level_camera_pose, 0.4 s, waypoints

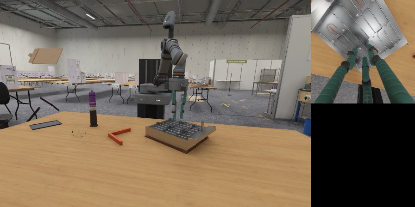R 120 214 774, 0 100 -3, -65 -3 -76, 34. Base. Camera 1086, 0 19 98, 100 -2 0
R530554443500600497435497424034 B500500500

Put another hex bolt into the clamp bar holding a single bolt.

R490553442500600498464498407034
